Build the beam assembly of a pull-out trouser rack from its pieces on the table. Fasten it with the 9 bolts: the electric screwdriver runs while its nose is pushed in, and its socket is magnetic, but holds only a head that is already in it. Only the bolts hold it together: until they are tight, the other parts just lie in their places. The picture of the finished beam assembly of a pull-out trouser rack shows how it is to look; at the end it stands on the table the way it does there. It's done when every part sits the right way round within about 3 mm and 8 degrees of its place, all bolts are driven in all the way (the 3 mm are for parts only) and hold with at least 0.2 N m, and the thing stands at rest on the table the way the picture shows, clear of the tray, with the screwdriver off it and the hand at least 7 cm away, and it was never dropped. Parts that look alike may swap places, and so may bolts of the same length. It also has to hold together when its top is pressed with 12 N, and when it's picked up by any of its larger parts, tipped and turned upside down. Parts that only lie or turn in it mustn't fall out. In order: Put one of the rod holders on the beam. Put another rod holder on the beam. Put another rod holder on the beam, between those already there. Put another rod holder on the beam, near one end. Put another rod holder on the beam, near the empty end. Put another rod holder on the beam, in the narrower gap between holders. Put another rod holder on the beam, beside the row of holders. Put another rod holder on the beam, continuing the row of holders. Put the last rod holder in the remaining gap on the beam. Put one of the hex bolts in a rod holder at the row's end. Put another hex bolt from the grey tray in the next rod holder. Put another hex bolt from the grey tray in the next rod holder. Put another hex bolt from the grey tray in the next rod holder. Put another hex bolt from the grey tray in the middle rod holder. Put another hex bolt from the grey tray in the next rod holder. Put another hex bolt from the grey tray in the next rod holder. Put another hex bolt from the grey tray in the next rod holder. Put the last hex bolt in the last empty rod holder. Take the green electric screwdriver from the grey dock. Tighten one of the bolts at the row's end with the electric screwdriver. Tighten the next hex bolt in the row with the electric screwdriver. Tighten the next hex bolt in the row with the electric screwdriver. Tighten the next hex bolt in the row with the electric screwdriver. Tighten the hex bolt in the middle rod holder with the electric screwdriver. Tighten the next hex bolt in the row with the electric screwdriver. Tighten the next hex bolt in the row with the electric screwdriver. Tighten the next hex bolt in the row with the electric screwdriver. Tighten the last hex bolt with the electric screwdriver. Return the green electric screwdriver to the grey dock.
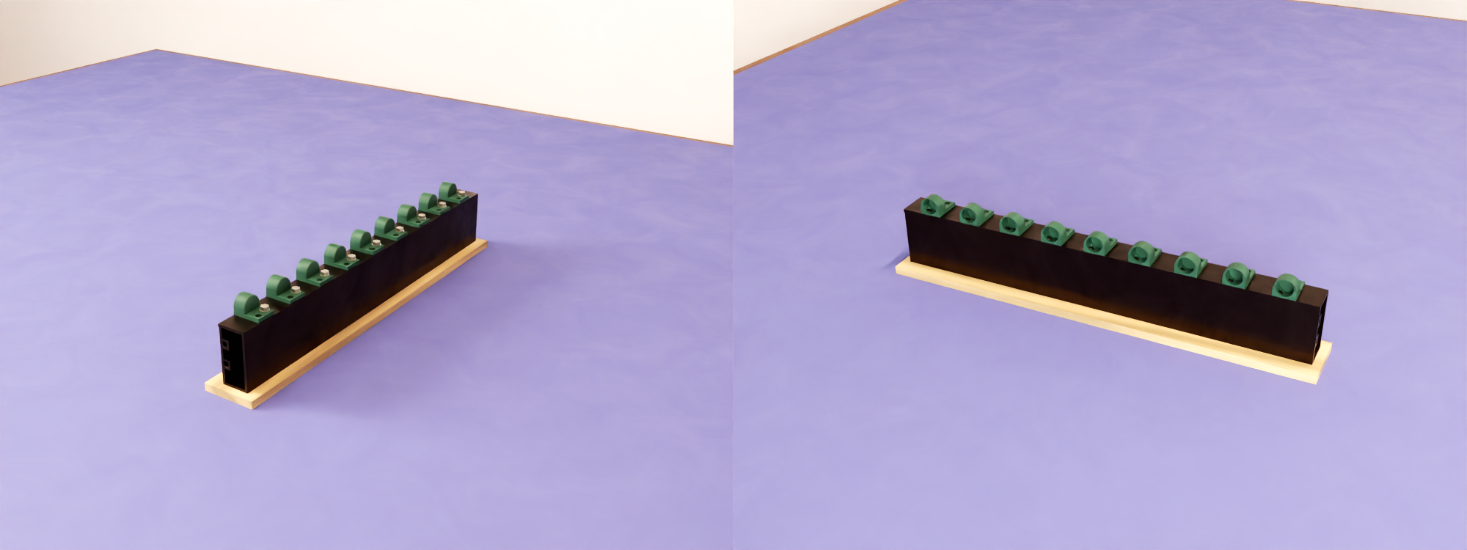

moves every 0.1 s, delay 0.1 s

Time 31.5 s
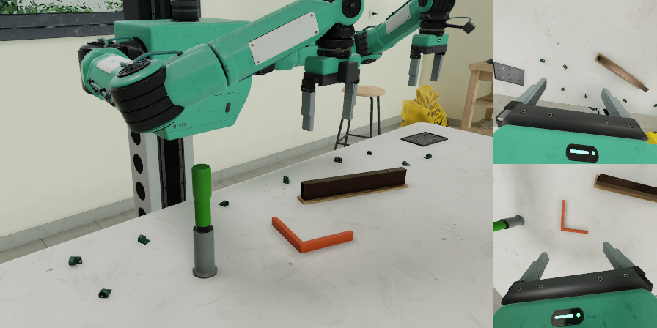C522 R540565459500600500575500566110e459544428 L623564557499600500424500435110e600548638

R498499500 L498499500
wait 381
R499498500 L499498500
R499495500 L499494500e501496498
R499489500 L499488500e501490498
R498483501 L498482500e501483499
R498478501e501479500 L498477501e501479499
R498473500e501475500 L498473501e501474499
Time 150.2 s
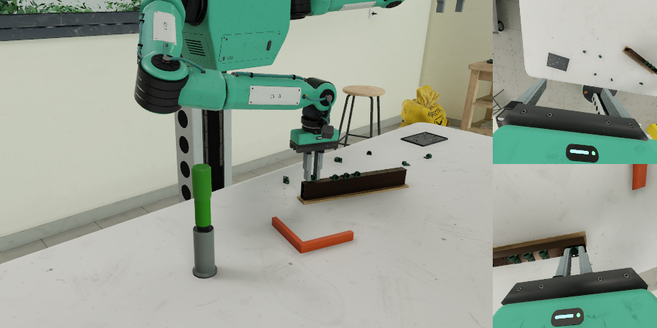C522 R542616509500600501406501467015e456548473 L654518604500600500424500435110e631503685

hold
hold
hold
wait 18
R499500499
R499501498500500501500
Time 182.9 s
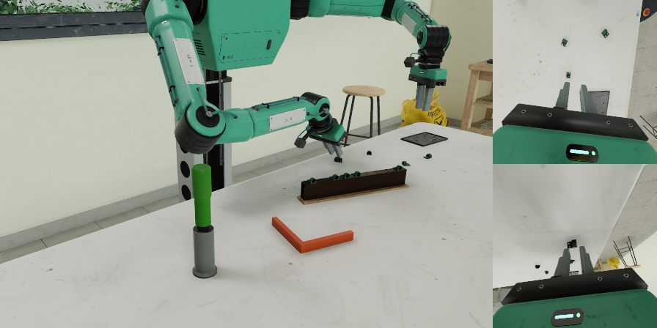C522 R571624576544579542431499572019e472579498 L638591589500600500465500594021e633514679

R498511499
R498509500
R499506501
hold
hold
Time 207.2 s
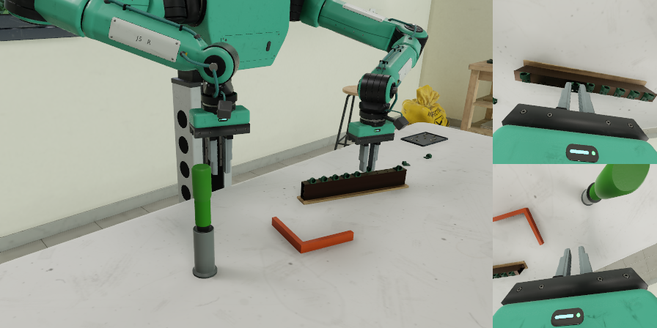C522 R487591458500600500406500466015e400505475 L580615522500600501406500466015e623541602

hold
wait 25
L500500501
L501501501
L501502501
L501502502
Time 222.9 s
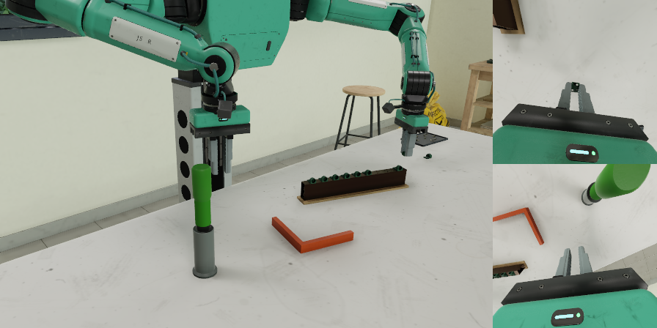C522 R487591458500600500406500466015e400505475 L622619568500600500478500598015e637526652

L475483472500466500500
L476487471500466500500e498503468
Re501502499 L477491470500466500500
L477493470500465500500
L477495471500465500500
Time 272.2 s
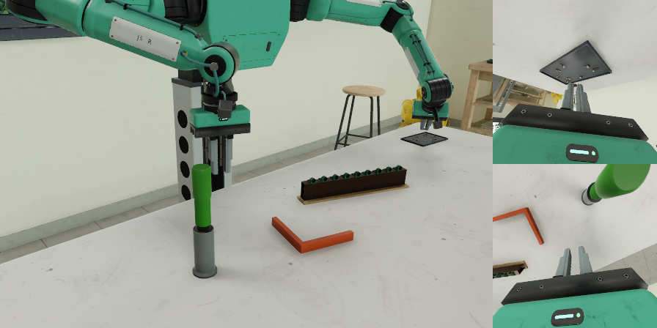C522 R487591458500600500406500466015e400505475 L659617631516577562403500526006e634524673

L463479463489495503500e502494495
L461483462489494502500
L461487460488494502500
L460490459488494503500
L460490459487494503500e504500485
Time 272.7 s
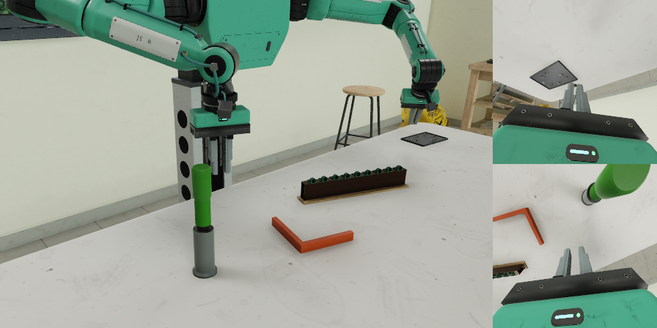C522 R487591458500600500406500466015e400505475 L640607611508588546401500516006e635522672

L460490460487494502500
L461492461487494501500
L461494461487494501500
L460495461487494501500
L459496460487494501500e503505477
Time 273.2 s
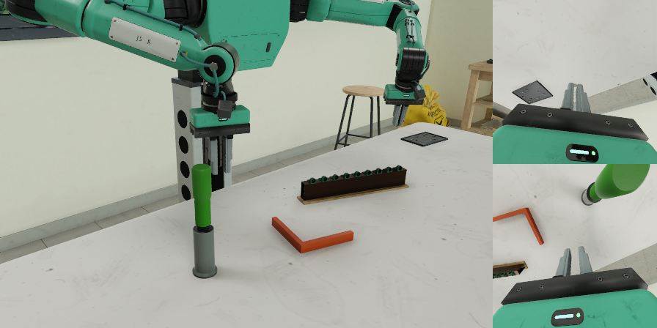C522 R487591458500600500406500466015e400506475 L619603590502597525400500505006e637523664

L459497460487494501500
L460497461487494501500
L460497460487495500500
L461496459487495499500
L460497460487494499500e498510465
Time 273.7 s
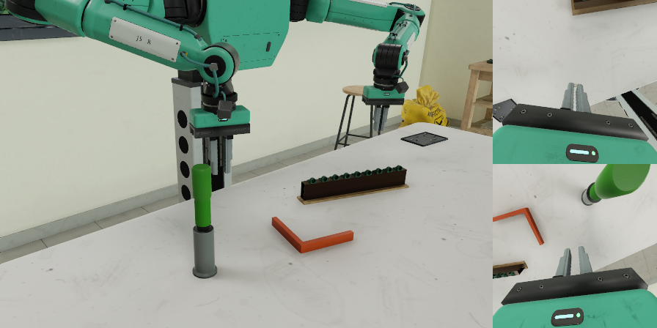C522 R487591458500600500406500466015e400506475 L598602568500600503400500495006e637527651

L460498461487494499500
L459499460487494499500
L460501460487495499500
L461501460487495498500e489518458
L462503461487494498500
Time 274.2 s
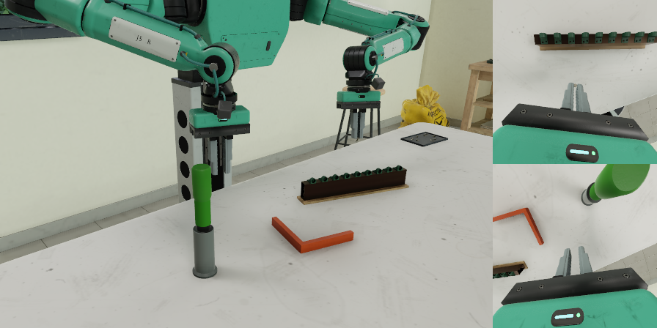C522 R487591458500600500406500466015e400505475 L577602547503598481401500484006e634535631

L462504462487494497500
L462505463487494497500e479521458
L460506463488495497500
L461508463488495497500
L461511463488495497500e468525460
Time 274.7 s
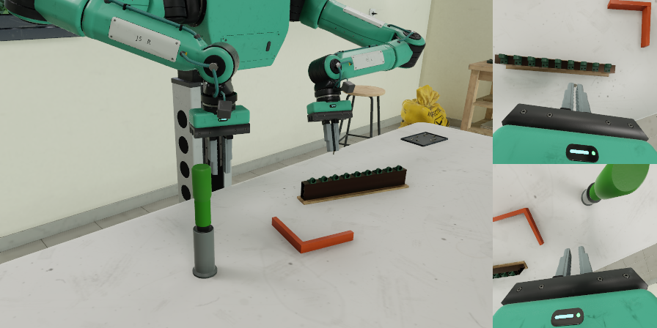C522 R487591458500600500406500466015e400505475 L556605526511591460403500474006e624546608

L465513466489495497500
L472515473491496496500
L480517481493497497500
L489515490495498498500
L496511496e493505496
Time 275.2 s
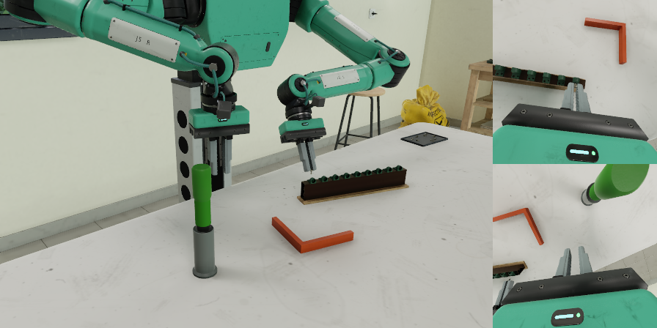C522 R487591458500600500406500466015e400505475 L541612511519583447406500467006e608558592

hold
hold
hold
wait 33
L500500501
L499501500
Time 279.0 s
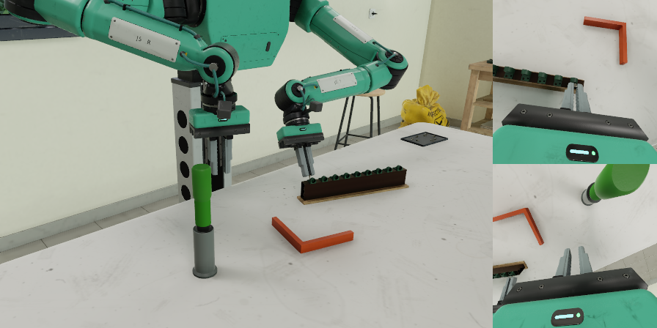C522 R487591458500600500406500466015e400505475 L540614510519582447406500466006e607559591

L499502500
L500502501
L500502501
L500502501
L500502501
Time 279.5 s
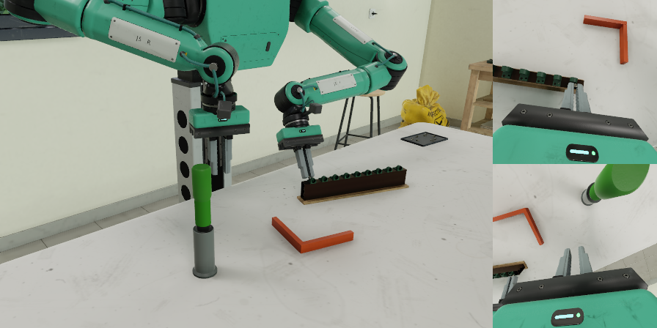C522 R487591458500600500406500466015e400505475 L540616510519582447406500466006e606560591

L500502501
hold
L500499501
hold
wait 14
L500499501500500500515
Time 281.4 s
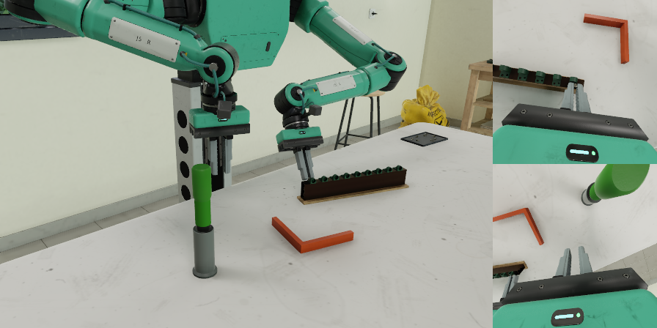C522 R487591458500600500406500466015e400505475 L540617510519582447406500466006e606560591

L500499501500500500506
hold
hold
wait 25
L500498501
L500492501
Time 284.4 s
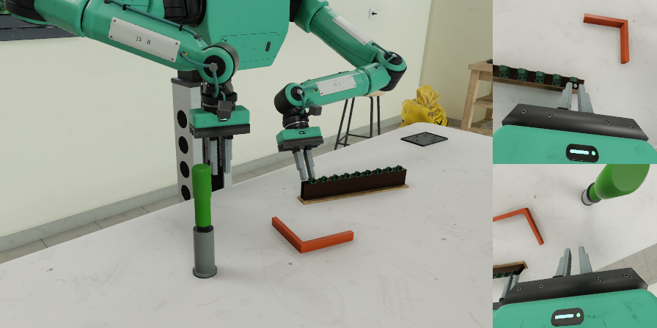C522 R487591458500600500406500466015e400505475 L540617510519582447406500466012e606560591

L502484503
L511477512503499501500
L522475522506498503500
L533479532509497504500e529481525
L539485538511497504512
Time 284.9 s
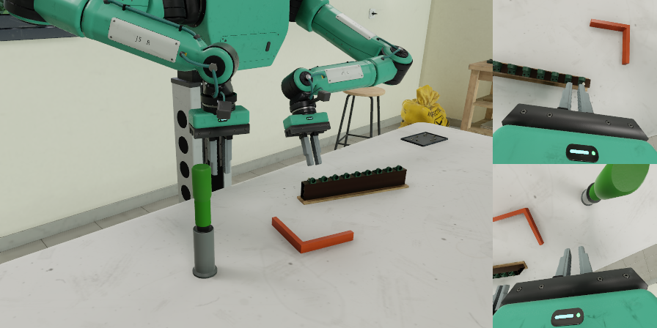C522 R487591458500600500406500466015e400505475 L546607516518586452406500465012e611556594

L540490540512497504500
L541492540512497505500e528482540
L541493541512497505500
L541493542512496505500
L543495543512496505500e521481547
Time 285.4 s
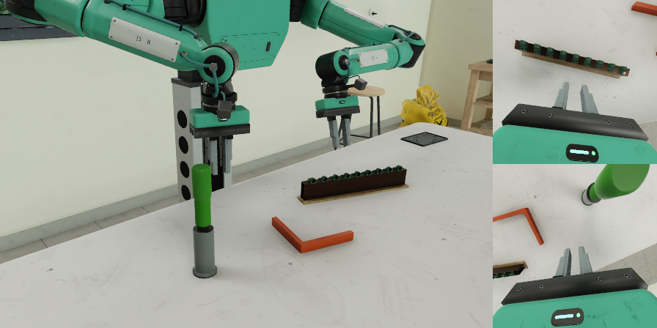C522 R487591458500600500406500466015e400505475 L567602536513595472408500460024e626547614

L544496543512496506500
L543498542511497506500
L542499541511497506500
L543499540512497505500e508483542
L544499540512496505500
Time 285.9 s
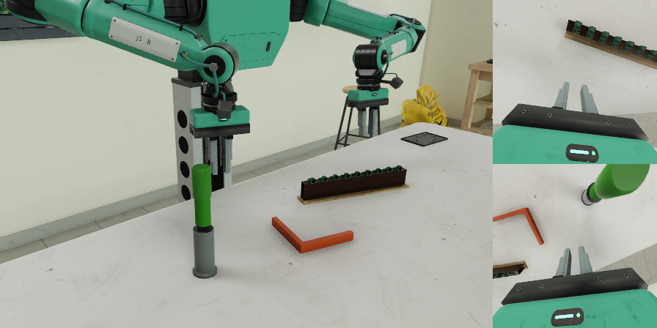C522 R487591458500600500406500466015e400505475 L590601558503600492411499454024e635538639

L542501541511496506500
L542502541511497506500
L542502542511497506500
L542502542511497506500e498488528
L540503541511497506500
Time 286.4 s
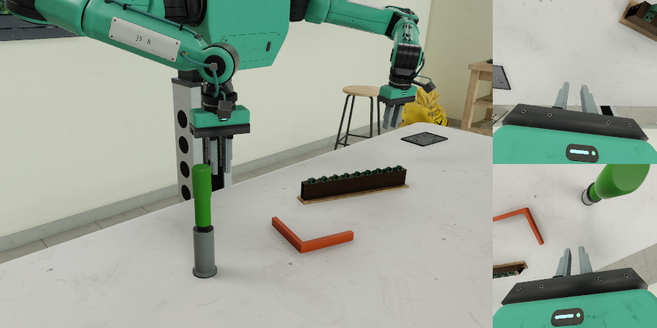C522 R487591458500600500406500466015e400505475 L612602579492599512414499449024e636531660

L539504540511497506500
L539505540511496507500
L541505539510496507500
L541506539510497506500
L540507539510498506500e500498503
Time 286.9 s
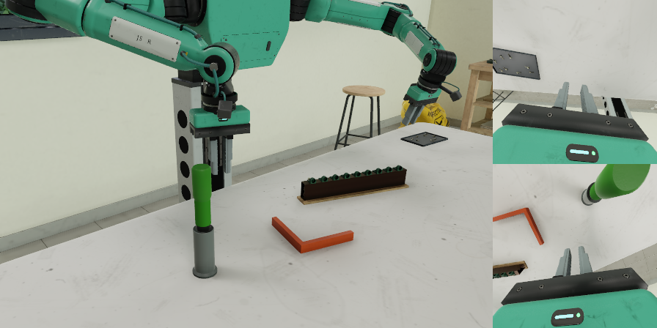C522 R487591458500600500406500466015e400505475 L636605601478592531418499443024e634527672

L540507539510497506500
L540507538510497506500
L540510538510497507500
L539514538510497507500
L537518536510497506500
